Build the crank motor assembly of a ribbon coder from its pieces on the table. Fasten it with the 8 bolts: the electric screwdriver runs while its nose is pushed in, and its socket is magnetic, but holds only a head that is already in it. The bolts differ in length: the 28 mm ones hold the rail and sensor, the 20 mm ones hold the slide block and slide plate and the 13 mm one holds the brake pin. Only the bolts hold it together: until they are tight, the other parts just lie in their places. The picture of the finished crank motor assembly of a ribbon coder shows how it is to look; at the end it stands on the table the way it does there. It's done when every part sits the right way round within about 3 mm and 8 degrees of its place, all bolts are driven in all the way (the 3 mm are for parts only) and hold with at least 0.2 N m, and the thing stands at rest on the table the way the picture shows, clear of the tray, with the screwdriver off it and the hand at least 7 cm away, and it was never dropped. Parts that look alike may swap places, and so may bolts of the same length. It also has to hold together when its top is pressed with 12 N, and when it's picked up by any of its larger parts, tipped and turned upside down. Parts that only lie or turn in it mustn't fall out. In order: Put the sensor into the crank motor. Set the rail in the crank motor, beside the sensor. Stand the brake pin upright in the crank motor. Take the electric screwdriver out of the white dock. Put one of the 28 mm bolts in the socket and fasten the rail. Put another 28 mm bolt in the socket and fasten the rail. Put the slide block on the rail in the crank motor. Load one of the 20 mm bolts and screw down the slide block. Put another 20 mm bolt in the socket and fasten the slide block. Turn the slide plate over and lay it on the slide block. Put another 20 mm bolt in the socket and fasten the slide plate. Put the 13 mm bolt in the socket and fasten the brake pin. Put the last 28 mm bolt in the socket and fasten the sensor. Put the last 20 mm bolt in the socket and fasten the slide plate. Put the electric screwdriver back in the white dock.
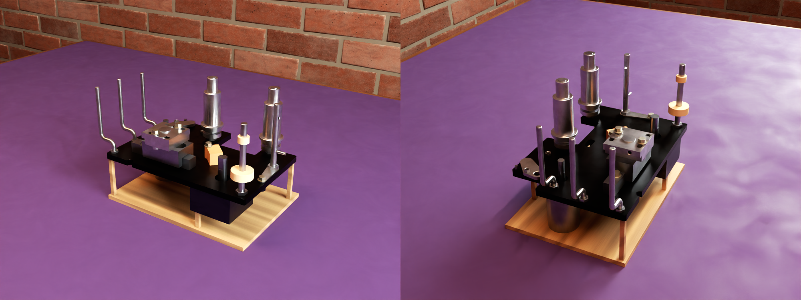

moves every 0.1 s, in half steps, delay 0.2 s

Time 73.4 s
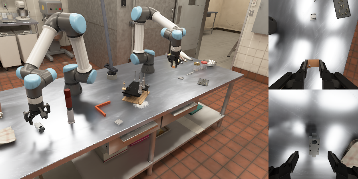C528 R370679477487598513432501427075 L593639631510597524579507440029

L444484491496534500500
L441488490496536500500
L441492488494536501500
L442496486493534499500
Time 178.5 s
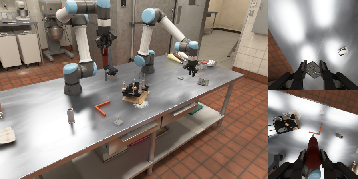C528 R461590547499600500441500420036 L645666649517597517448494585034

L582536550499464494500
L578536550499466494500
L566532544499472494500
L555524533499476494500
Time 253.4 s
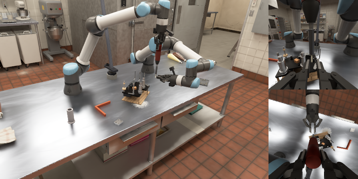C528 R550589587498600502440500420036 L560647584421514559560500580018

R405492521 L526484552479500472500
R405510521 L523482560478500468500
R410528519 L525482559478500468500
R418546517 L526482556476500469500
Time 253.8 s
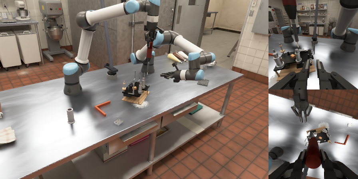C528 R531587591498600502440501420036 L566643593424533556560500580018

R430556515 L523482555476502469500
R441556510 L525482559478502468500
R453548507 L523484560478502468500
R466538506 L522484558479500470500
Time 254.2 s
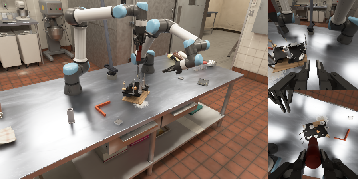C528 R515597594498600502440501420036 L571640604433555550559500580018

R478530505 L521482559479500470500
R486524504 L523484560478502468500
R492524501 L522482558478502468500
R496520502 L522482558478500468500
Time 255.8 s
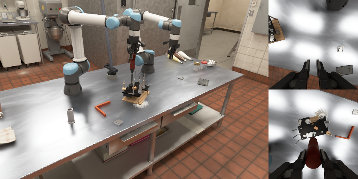C528 R506612596498600502440500420036 L590627649499600500559500580018

hold
hold
hold
hold
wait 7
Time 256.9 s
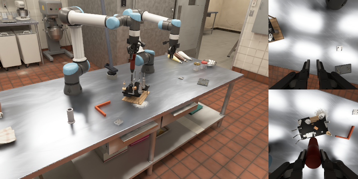C528 R506612596498600502440500420036 L590627650500600501560500580018

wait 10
R502498499
R504500498
R504504498
R502504499
R502506499
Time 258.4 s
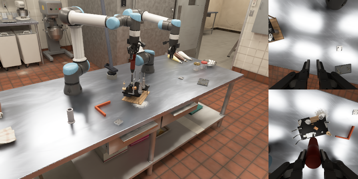C528 R507613596498600502440500420036 L590627650500600501560500580018

R500506500
hold
hold
hold
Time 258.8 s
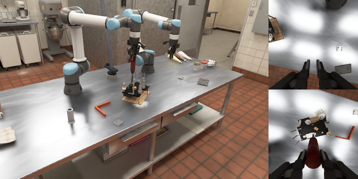C528 R507615595498600502440500420036 L590627650500600501560500580018

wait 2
R500500500
R500504500
R500510500
R500510500
R500510500
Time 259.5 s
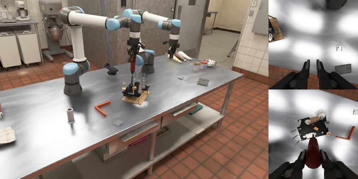C528 R507616595498600502440500420036 L590627650500600501560500580018

R500510500
R501512502
R501510502
R500510500
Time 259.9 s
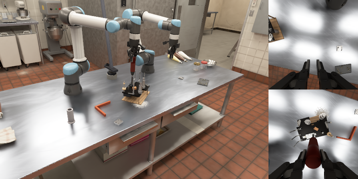C528 R507619595498600502440500420036 L590627650500600501560500580018

R500512500
hold
hold
R498508501
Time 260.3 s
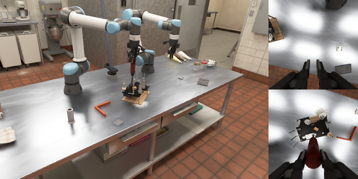C528 R507620596498600501440500420036 L590627650500600501560500580018

hold
R498510501
hold
hold
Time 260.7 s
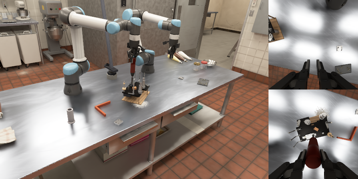C528 R507620596498600501441500420036 L590627650500600501560500580018

R500510500
hold
R500510500
R498510501
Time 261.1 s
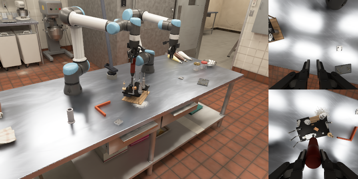C528 R507620596498600501441500420036 L590627650500600501560500580018

R498510501
hold
R500510500
hold
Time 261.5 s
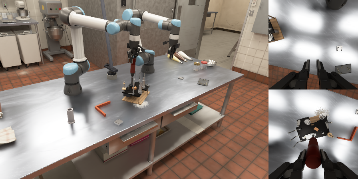C528 R507621596498600501441500420036 L590627650500600501560500580018

R498510501
R498510501
hold
R500510500
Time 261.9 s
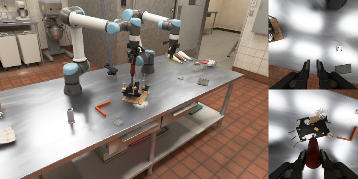C528 R507621596498600501440500420036 L590627650500600501560500580018

hold
R500510500
hold
R498510501
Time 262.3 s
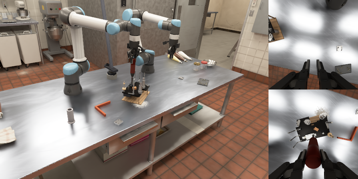C528 R507621596498600501440500420036 L590627650500600501560500580018

R498510501
hold
R500510500
hold
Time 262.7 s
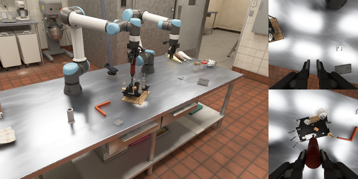C528 R507621596498600501440500420036 L590627650500600501560500580018

R500510500
hold
hold
hold
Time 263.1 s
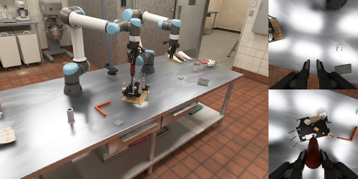C528 R507622596498600502441500420037 L590627650500600501560500580018

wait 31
R498512501
hold
hold
R500512500
hold
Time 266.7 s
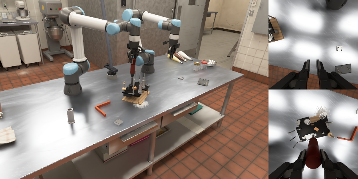C528 R507622596498600502440500420037 L590627650500600501560500580018

hold
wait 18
R498508501 L497500497500500500540
R497490499 L486500482498496501540
R497468497 L474500463499490503540
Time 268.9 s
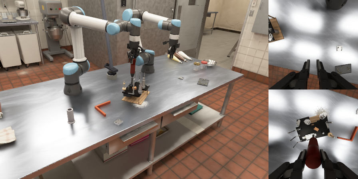C528 R507622596498600502440500420037 L590627649500600501560500580018

R486446488 L458500442500482504540
R475430478 L446500425501478506500
R464428461 L442500414499478507500
R453434446 L440504410499476507500
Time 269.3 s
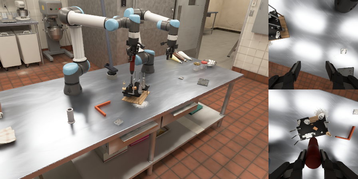C528 R504611593498600502440500420037 L581627637497600500549501587082

R442436436 L437504409499476507500
R437440433 L436502410497476508500
R434448432 L438500411497476508500
R430456428 L440498410497474508500
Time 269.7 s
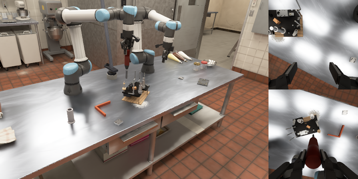C528 R494599582498600502441501420037 L570627620494600500535502594081

R429466426 L440500410497474508500
R429472426 L439500408497476508500
R429482426 L439504407497476508500
R430490428 L441506408497476508500
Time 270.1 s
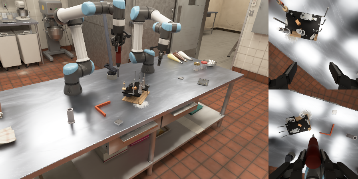C528 R477590565499600503441501420037 L555627598489599497514505599081

R438496437 L443514411499476507500
R450500449 L440518410496476506500
R466498462 L440524410496476506500
R480496474 L444528413497476508500
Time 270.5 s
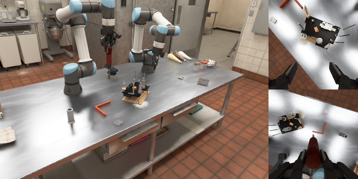C528 R463590551499600503440501420037 L541630578486599494496506600081

R490498487 L442538416497474508500
L444542419497474508500
R500498500 L447548422497476508500
L447552422497476508500
